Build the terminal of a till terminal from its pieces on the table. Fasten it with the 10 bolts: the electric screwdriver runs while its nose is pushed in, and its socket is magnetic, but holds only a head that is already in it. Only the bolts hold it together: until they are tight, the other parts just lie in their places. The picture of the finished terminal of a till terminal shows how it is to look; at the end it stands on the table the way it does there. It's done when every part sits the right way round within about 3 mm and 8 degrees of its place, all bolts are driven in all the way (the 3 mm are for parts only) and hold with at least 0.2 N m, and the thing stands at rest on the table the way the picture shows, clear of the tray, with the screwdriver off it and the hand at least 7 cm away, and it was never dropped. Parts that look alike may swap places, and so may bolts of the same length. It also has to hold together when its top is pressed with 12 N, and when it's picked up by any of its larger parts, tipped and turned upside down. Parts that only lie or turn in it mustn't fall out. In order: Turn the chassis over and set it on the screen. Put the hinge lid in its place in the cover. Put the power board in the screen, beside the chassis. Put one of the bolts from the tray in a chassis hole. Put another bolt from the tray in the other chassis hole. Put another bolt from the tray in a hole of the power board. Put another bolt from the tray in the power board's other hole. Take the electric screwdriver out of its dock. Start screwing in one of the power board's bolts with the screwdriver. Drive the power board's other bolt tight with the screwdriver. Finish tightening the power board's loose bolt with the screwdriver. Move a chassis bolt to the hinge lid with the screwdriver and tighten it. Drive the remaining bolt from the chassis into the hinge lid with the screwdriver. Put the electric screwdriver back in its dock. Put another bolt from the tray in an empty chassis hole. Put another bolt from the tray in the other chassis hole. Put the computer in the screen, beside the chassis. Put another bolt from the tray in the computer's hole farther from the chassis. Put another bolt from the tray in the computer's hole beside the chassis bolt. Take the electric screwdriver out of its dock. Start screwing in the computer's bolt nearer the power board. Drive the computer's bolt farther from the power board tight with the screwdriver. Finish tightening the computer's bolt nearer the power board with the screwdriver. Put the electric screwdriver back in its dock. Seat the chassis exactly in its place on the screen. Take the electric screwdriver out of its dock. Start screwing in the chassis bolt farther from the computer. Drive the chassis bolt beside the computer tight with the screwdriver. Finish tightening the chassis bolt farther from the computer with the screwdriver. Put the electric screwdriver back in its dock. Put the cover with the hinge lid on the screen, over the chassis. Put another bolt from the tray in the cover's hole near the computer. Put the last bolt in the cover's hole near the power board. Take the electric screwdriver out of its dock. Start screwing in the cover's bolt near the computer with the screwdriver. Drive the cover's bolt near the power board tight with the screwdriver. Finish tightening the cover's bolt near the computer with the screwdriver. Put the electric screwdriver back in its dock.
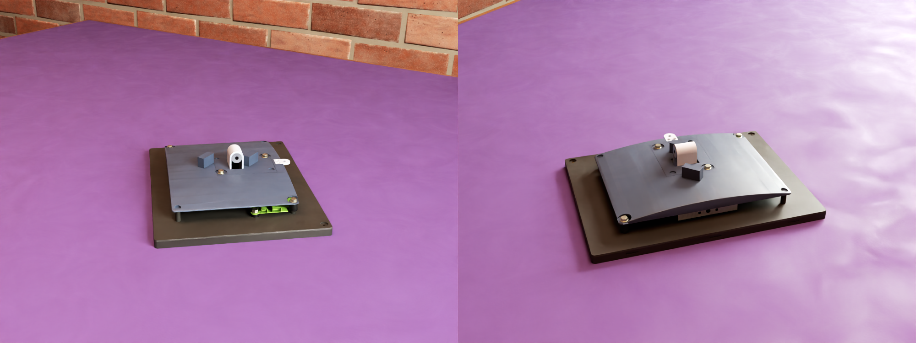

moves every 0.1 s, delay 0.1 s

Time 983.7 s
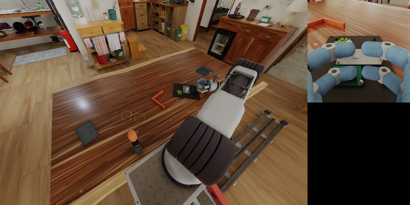C550 R585638415403515517517499599007t519488630i518511631m482511631r482489630e599563353 E466550

R463479485498496497500
R455487480496493495500
R450494479494490493500
R447498480493488491500
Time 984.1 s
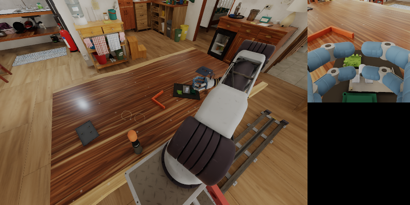C550 R569631408403520510510502599008t519488631i518511631m482511631r482488630e591544355 E466550

R446500479493486489500
R446500478494485488500
R447501479495485487500
R447501479496485487500
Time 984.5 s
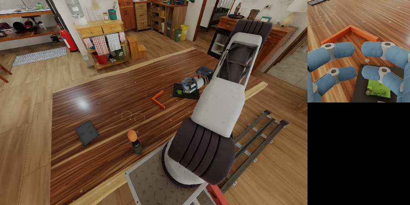C550 R547631399407535489492511599008t519488631i518511631m482511631r482488630e576530360 E466550

R447501478497485487500
R447501476498486487500
R448501476499486487500
R449502477500486488500
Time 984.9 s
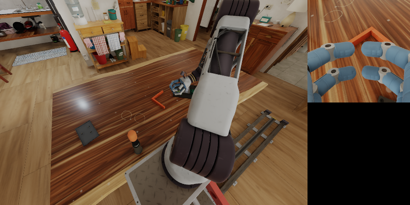C550 R525632389419551469475517595008t519488631i518511631m482511631r482488630e557519362 E466550

R449502477501486488500
R449502477502486488500
R449501476503486488500
R449501475504486488500
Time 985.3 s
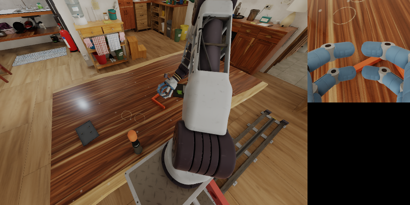C550 R504634379437564456459521589008t519488631i518511631m482511631r482488630e535510360 E466550

R447502474505486489500
R446503475506486490500
R448503476506486491500
R449501476507486491500
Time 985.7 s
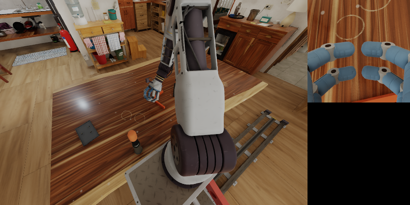C550 R485635369455575451447522582008t519488631i518511631m482511631r482488630e518505356 E466550

R450500476508486492500
R450498475509486493500
R451500476509486494500
R451501475509486495500
